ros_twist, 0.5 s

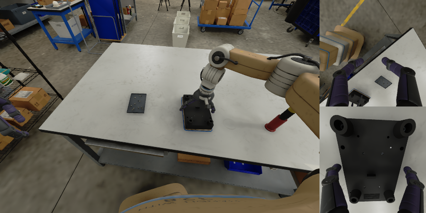R 454 -318 37, 2 4 -100, 31 95 4, 126, tips 0 -84 141, 0 83 141. L 370 290 277, 0 1 -100, 90 43 0, 44, tips 0 30 146, 0 -30 146. Base. Head -15 50. Camera 99 -20 576, 62 -17 -77, -26 -97 0

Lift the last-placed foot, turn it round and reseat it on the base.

right_twist: {linear: {x: 0.000, y: 0.002, z: 0.079}, angular: {x: 0.00, y: 0.00, z: 0.00}}
right_gripper: {position: 0.126}
right_thumb: {thumb_x: 0.000, thumb_y: 0.000, thumb_z: 0.000}
right_index: {index_x: 0.000, index_y: 0.000, index_z: 0.000}
left_twist: {linear: {x: 0.000, y: 0.000, z: 0.000}, angular: {x: 0.00, y: 0.00, z: 0.00}}
left_gripper: {position: 0.044}
left_thumb: {thumb_x: 0.000, thumb_y: 0.000, thumb_z: 0.000}
left_index: {index_x: 0.000, index_y: 0.000, index_z: 0.000}
cmd_vel: {linear: {x: 0.000, y: 0.000}, angular: {z: 0.000}}
head: {pan: 0.00, tilt: 0.00}
